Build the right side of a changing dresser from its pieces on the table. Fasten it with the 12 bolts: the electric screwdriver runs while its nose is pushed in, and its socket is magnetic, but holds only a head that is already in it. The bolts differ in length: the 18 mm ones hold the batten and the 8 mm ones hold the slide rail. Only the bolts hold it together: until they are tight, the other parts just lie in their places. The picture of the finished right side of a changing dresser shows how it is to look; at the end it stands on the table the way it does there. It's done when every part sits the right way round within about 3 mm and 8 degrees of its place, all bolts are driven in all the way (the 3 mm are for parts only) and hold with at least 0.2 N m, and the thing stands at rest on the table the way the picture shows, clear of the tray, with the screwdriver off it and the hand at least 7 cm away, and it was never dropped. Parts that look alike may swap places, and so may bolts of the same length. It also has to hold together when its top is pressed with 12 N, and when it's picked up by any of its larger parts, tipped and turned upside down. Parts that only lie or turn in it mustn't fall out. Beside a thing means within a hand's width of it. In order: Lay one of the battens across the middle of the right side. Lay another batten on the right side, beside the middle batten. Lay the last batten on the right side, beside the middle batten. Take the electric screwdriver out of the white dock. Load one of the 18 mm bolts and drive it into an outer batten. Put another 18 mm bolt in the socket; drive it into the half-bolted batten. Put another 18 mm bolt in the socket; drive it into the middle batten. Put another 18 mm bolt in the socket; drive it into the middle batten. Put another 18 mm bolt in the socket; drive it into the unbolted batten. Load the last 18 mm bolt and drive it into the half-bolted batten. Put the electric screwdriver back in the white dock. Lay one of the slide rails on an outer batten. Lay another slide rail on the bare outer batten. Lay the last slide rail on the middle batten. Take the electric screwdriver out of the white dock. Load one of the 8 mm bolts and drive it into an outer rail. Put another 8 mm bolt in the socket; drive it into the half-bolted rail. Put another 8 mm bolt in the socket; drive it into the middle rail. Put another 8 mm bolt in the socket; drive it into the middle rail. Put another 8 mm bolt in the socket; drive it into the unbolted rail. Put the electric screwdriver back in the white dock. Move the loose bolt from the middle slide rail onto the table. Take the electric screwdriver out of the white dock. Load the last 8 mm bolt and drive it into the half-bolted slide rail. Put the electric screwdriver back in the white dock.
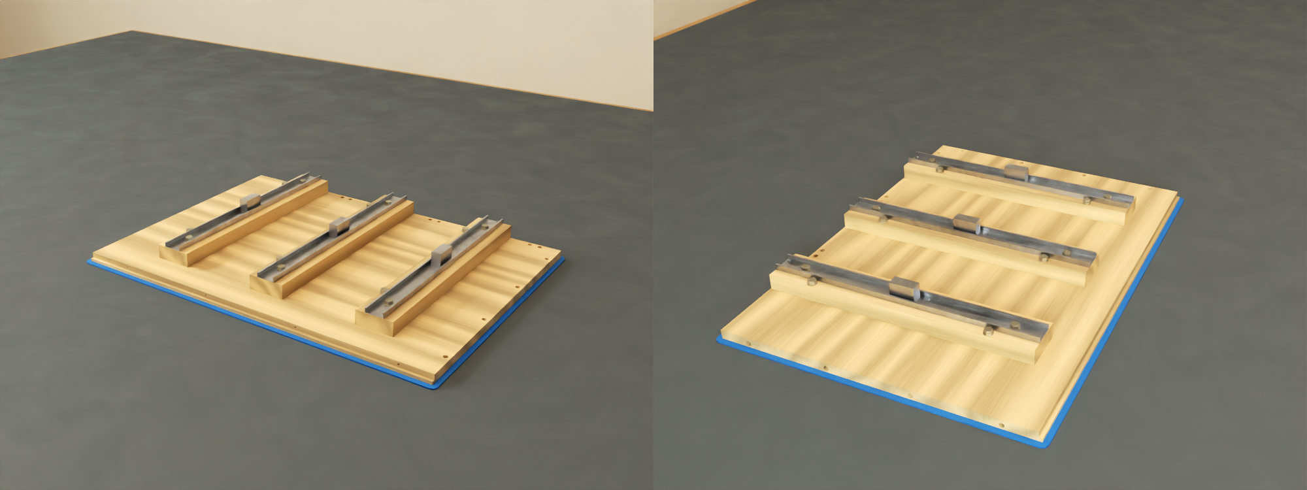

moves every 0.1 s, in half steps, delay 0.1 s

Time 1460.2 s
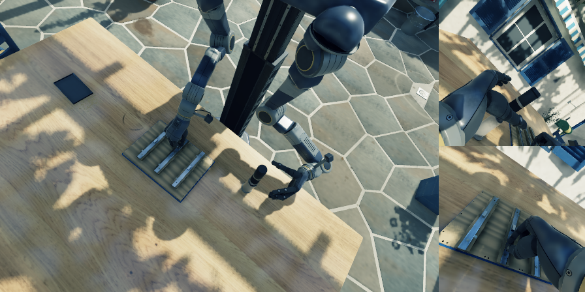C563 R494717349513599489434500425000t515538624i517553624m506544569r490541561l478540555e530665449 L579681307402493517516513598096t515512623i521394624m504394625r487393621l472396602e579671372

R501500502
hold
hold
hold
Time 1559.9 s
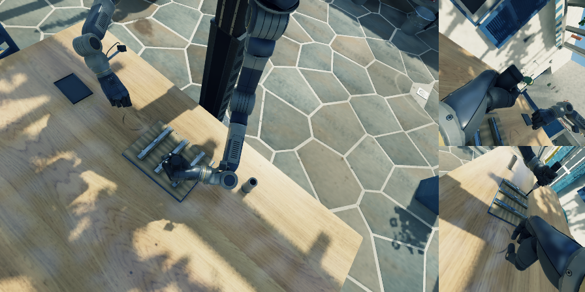C563 R434703386500600500567500426002t517535606i518560608m506543574r490541566l479539559e416648480 L482679322430495571570514570000t536435602i520465571m505466571r491470567l479471566e550669377

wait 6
Lt498491494
hold
hold
hold
hold
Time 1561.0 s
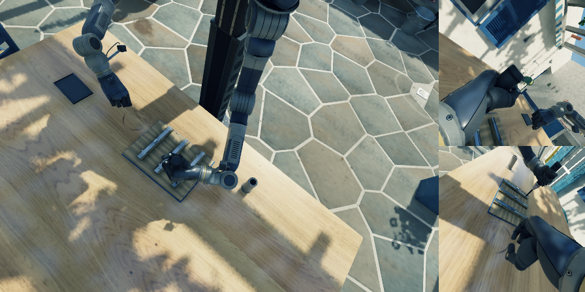C563 R434703386500600500567500426002t517535606i518560608m506543574r490541566l479539559e416648480 L482679322430495571570514570000t536435602i520465571m505466571r491470567l479471566e550669377

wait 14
Lr498487483
Li503489484
L502502499
L502500499
L502498499
L499496496506500498500i502489484l499490480
L493494488511498494500
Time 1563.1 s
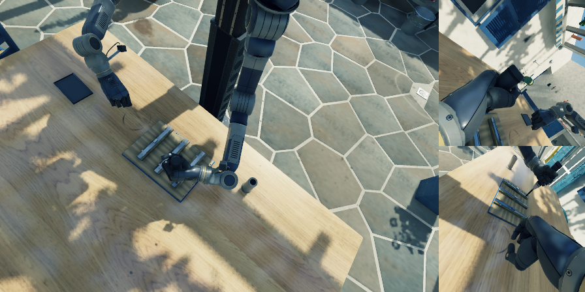C563 R434703386500600500567500426002t517535606i518560608m506543574r490541566l479539559e416648480 L482678322430495571570514570000t537435602i520465571m505466571r491470567l479471566e550669377

L486496479517498488500
L478500470522500484500
L474502465525500482500
L472504463527498480500
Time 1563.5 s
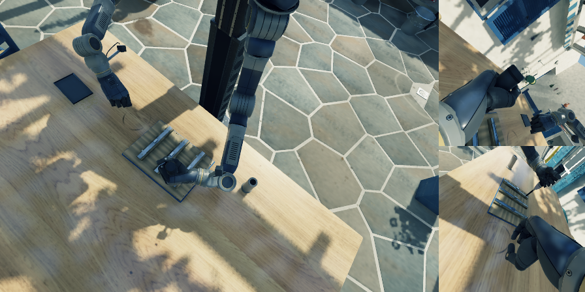C563 R434703386500600500567500426002t517535606i518560608m506543574r490541566l479539559e416648480 L478677317429492570570500571000t537435602i520465571m505466571r491470567l479471566e549668374

L473506465525500480500m500490484
L473508465525500480500
L476506470521498482500
L481498477516498486500
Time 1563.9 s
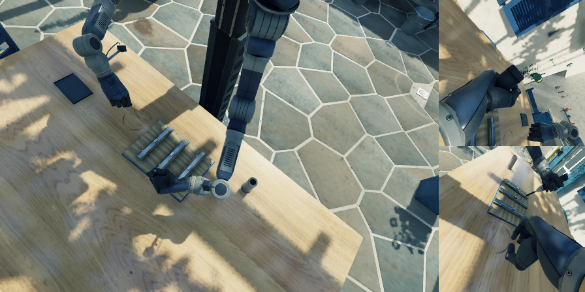C563 R434703386500600500567500426002t517535606i518560608m506543574r490541566l479539559e416648480 L472679308428489568569476569000t537435602i520465571m505466571r491470567l479471566e548665365

L488486485510500492500
L492476490
L499464496499498498500
L505454502497496499500r499487484
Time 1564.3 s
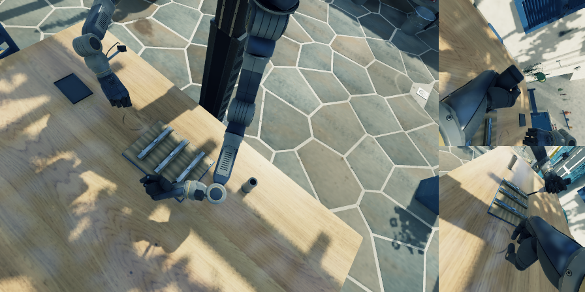C563 R434703386500600500567500426002t517535606i518560608m506543574r490541566l479539559e416648480 L469677304427487567567466566000t537435602i520465571m505466571r491470567l479471566e547663361

L521450516494492500500
L538448529488486502500
L556450544482482504500
L568452554479478507500
